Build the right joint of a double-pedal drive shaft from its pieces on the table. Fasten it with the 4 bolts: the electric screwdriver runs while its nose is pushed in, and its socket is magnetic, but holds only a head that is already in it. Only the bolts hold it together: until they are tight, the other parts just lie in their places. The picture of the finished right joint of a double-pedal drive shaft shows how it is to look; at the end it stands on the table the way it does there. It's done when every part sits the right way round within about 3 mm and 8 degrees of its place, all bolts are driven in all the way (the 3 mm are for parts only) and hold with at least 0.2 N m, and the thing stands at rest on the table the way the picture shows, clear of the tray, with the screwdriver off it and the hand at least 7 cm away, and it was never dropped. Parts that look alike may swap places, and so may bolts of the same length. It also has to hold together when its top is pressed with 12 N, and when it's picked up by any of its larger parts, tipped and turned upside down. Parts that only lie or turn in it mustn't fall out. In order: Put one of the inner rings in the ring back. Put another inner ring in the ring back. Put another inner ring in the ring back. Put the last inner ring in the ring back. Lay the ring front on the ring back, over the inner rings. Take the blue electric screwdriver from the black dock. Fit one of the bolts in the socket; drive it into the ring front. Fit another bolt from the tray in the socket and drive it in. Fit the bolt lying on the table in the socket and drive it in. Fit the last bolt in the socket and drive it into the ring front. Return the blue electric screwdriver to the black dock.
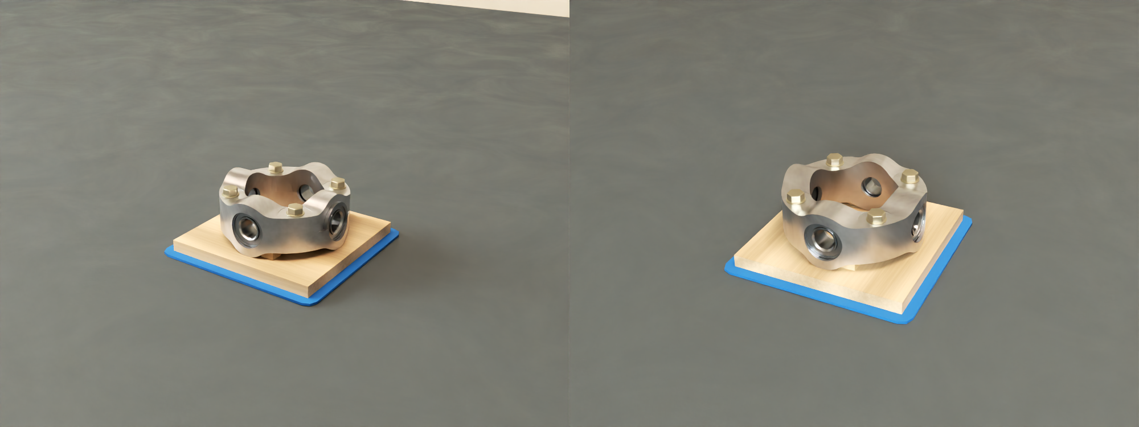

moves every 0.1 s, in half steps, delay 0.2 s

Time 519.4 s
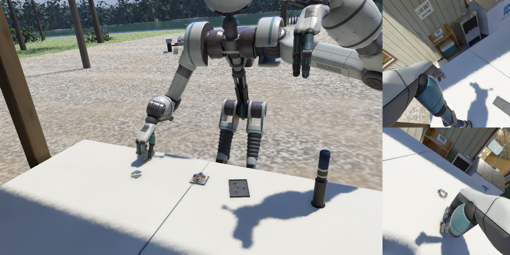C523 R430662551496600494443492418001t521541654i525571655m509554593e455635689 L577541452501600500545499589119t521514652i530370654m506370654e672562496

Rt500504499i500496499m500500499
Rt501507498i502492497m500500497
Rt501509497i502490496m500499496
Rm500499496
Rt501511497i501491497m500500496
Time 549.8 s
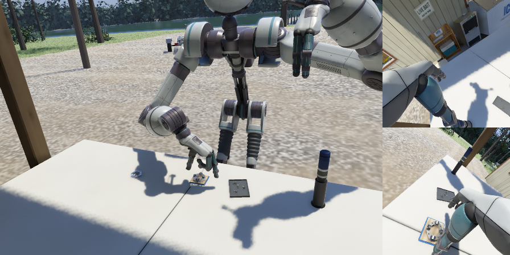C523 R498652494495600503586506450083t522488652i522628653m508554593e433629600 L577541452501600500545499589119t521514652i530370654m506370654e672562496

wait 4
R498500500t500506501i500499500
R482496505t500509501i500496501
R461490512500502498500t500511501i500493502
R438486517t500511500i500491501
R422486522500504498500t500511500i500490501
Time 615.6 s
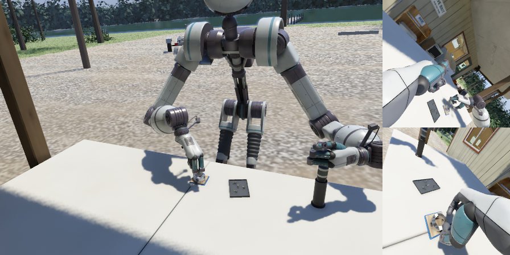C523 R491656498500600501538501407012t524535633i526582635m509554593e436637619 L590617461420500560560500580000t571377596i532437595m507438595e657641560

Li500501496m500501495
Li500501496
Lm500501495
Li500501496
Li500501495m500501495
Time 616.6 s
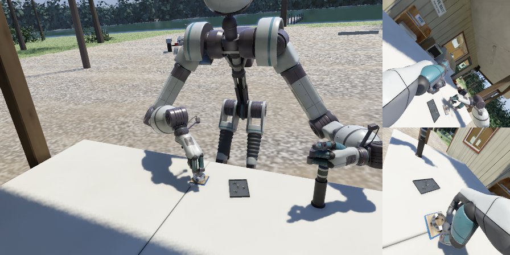C523 R491656498500600501538501407012t524535633i526582635m509554593e436637619 L589617461420500560560500580000t571377596i532441593m507442592e657641560

Lm500500495
hold
Li501500495m500500495
hold
Lm500500494
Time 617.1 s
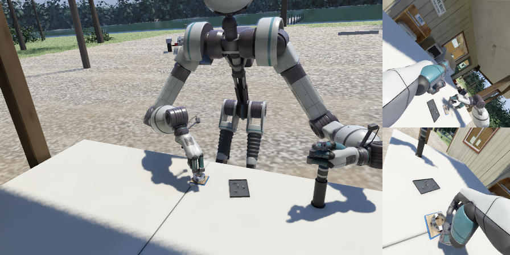C523 R491656498500600501538501407012t524535633i526582635m509554593e436637619 L589617461421500561561500579000t571377596i532442592m507442592e657641560

Li500500495
L504500499
Li500500495m500500494
Li500500495
hold
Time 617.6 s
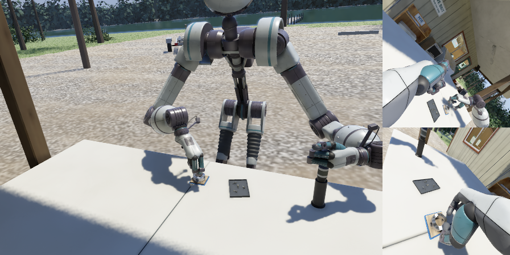C523 R491656498500600501538501407012t524535633i526582635m509554593e436637619 L589617461421500561561500579000t571377596i532443591m507443591e657640560

Li500500495m500500494
hold
hold
Li500500494
hold
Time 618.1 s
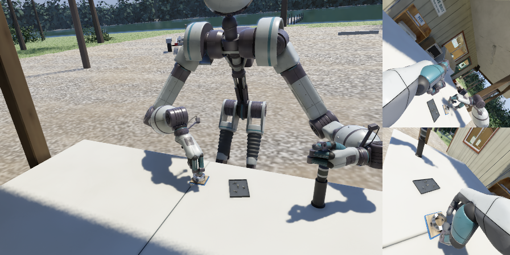C523 R491656498500600501538501407012t524535633i526582635m509554593e436637619 L589617461421500561561500579000t571377596i532444591m507445590e657640560

hold
hold
Li501500494m500499494
hold
hold
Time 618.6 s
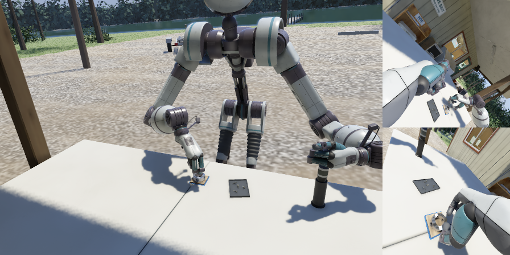C523 R491656498500600501538501407012t524535633i526582635m509554593e436637619 L589617461421500561561500579000t571377596i531445590m507445590e657640560

Lm500499494
hold
Lm500499494
hold
Lm500499494
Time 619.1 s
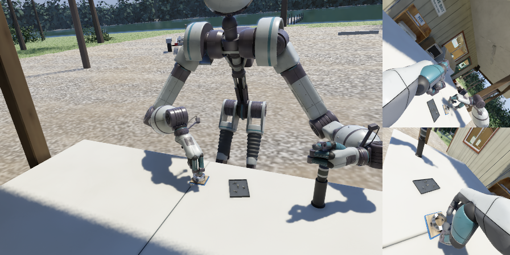C523 R491656498500600501538501407012t524535634i526582635m509554593e436637619 L589617461421500561561500579000t571377596i532446590m507446589e657640560

hold
Li500499494
hold
Lm500499494
Li500499494
hold
Lm500499494
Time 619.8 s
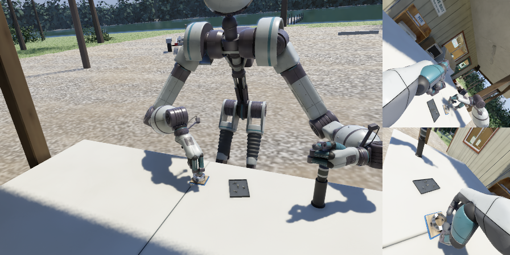C523 R491656498500600501538501407012t524535633i526582635m509554593e436637619 L589617461421500561561500579000t571377596i532446589m507446589e657640560

hold
Li501499494
Lm500499494
hold
Li500499494
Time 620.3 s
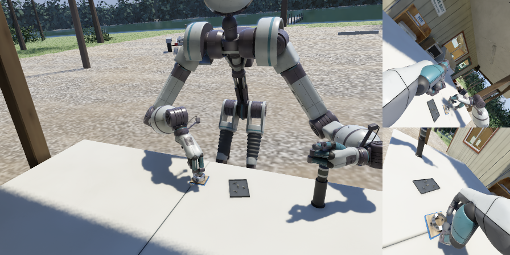C523 R491656498500600501538501407012t524535633i526582635m509554593e436637619 L589617461421500561561500579000t571377596i532447589m507447588e657640560

Lm500499494
hold
hold
Lm500499493
Li501499494
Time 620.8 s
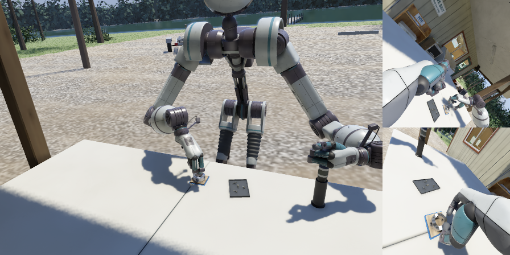C523 R491656498500600501538501407012t524535633i526582635m509554593e436637619 L589617461421500561561500579000t571377596i532447588m507447588e657640560

hold
hold
Li500499494
hold
hold
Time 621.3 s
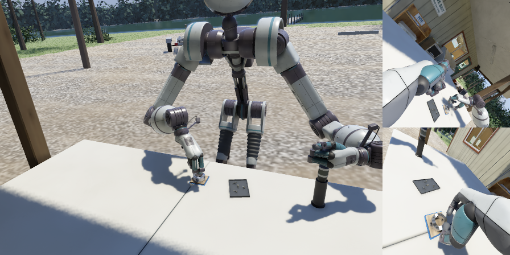C523 R491656498500600501538501407012t524535634i526582635m509554593e436637619 L589617461421500561561500579000t571377596i532448588m507448587e657640560

Li500499494
hold
Li501498493
Li501498493m500498493
hold
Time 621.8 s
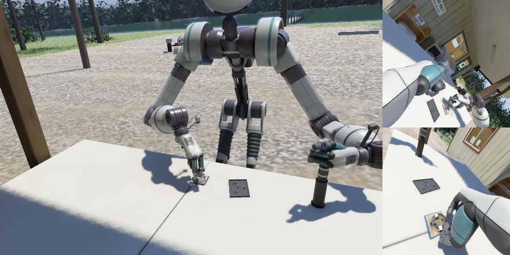C523 R491656498500600501538501407012t524535633i526582635m509554593e436637619 L589617461421500561561500579000t571377596i531449587m507448587e657640560

hold
Li500498493
Lm501498493
hold
hold
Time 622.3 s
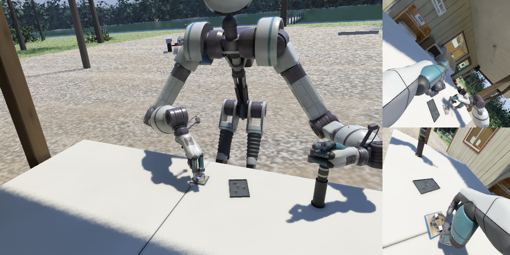C523 R491656498500600501538501407012t524535633i526582635m509554593e436637619 L589617461421500561561500579000t571377596i531449586m507449586e657640560

Lm500498493
hold
hold
Li501498493
hold
hold
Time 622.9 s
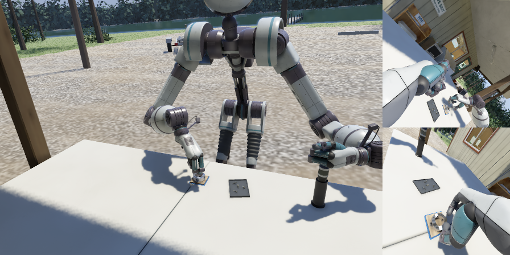C523 R491656498500600501538501407012t524535633i526582635m509554593e436637619 L589617461421500561561500579000t571377596i531450586m507449585e657640560

hold
Lm500498493
hold
hold
hold
hold
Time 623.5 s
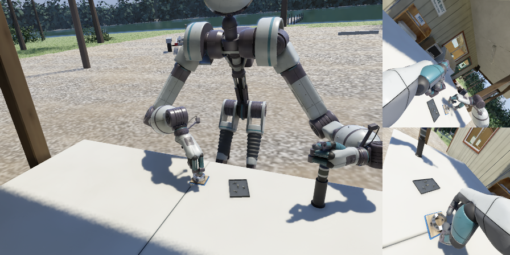C523 R491656498500600501538501407012t524535633i526582635m509554593e436637619 L589617461421500561561500579000t571377596i532450586m507450585e657640560

hold
hold
Li500498493
hold
hold
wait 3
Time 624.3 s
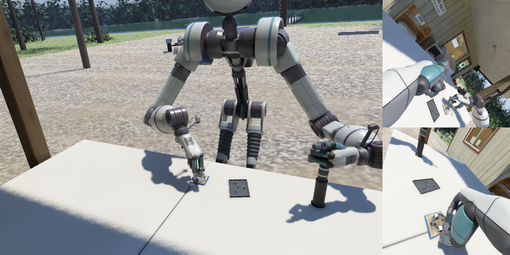C523 R491656498500600501538501407012t524535633i526582635m509554593e436637619 L589617461421500561561500579000t571377596i531451585m507450585e657640560

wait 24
L504494497
L504476499
L506448499498500500500i501498493
L506422499m501498493
L500402502498502498500
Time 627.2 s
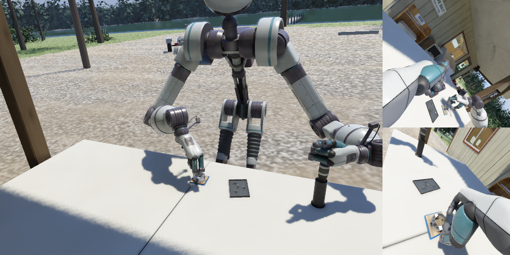C523 R491656498500600501538501408012t524535634i526582635m509554593e436637619 L590612461421499561561500579000t571377596i531451584m507451583e658640559

L496392503500504498500i501497493
L496388501500504498500i501497493m500497493
L500390500498504500500
L493396507498504500500i501497493m500497493
L469414525500504500500
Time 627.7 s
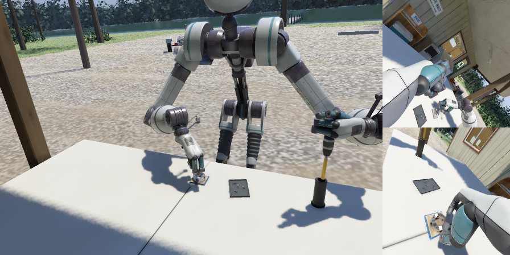C523 R491656498500600501538501407012t524535633i526582635m509554593e436637619 L590584461423500563563500577000t571377596i531453583m507452582e665632550

L446430545500504500500t502500500i501497493m501497493
L434444558500504500500t506502501
L429452565t509503502e491508505
L427458564500502500500t510504502i501497493m500497493
L424460560500504500500t507503501
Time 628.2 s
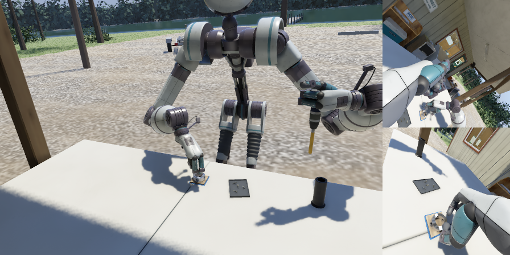C523 R491656498500600501538501407012t524535633i526582635m509554593e436637619 L576566473425500566566499575000t577379597i531454582m507453580e665631547

L419466553500506500500
L414468547500508500500i501496493m501497493
L409468542500508498500
L405468541500508498500i501496493e471494452
L398472536500508500500
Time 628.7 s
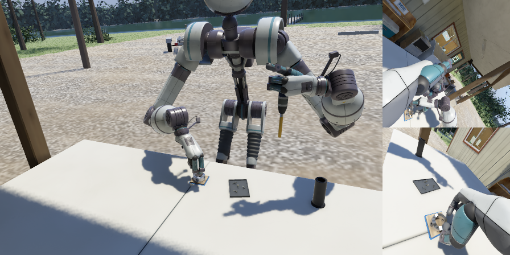C523 R491656498500600501538501407012t524535633i526582635m509554593e436637619 L554556488430500571571499570000t584382598i531455580m507455578e661630541

L395474530500508500500m501496493
L394472520500508498500
L397472513500508498500
L396478508500506498500m500496493
R506498499500496498500t500502500i500497500 L396484506500506498500e420494439
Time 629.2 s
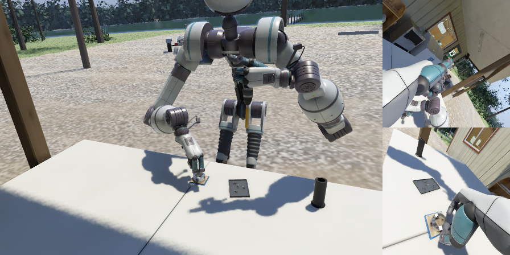C523 R491656498500600501538501407012t524535633i526582635m509554593e436636619 L527549496437500578578498563000t584382598i531455580m507455578e648628523

R519494491500486498500t500504500i501495500 L396484506500506498500
R536490481502472498500i501495500 L395484504500506498500i501496494
R556484469502460498500t500503500i501495500 L394482496500506498500
R571484463504454497500i500496500 L392484484500506498500m501496493
R579486460504450497500t500502500i500497500 L391488476498506498500
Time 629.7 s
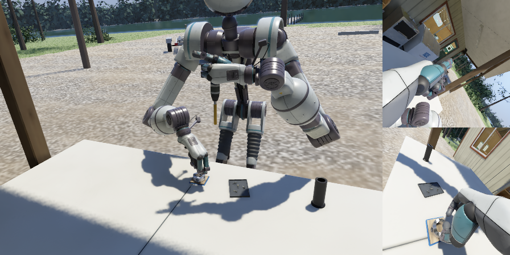C523 R498654494500600502555501416006t524539634i527576635m509554593e436635611 L499544497443500582582496556000t584382598i531456579m506455577e624625508

R581492460504448497500t500503500 L393494476498506498500
R579500462504446497500t500501500 L395496477500506498500
R580506464504446497500t500501499i500497499m500500499 L404494480500506498500
R576514464504448497500t500503498i501495498m500500496 L421494484498504498500
R570522465504450499500t500504498 L437494487498502498500
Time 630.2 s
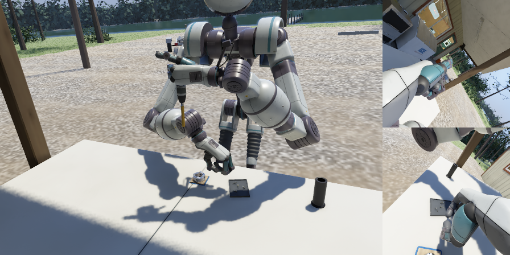C523 R519653484500600505588503452002t524541633i527573635m509554593e443629585 L471542492451499587587495549000t584382598i531456579m507455577e598619499

R558528471504456499500t500501501i500502501m500500499 L456494490498502498500
R543532477502466500500t500500501m500500503 L473494494
R525532488500482500500 L487496496
R510526497
R502514500
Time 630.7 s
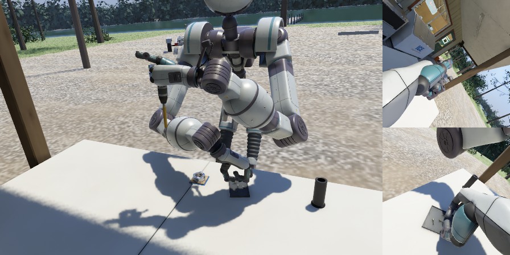C523 R532660477497600508599504485000t524544633i527572635m509554591e453625570 L461541490453500588588495547000t584382598i531456579m507455577e588615496

R500504500
hold
hold
L500498500498500498500
hold
hold
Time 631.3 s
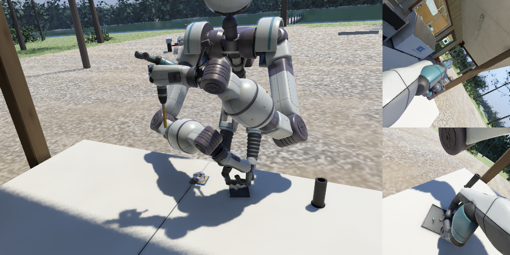C523 R533663477497600507599504485000t524544633i527573635m509554592e455626569 L461541490453500588588495547000t584382598i531456579m507455577e588615496

hold
L500500500
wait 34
R501502504
R502504514500496500500
R503506520500494500500
R502510514
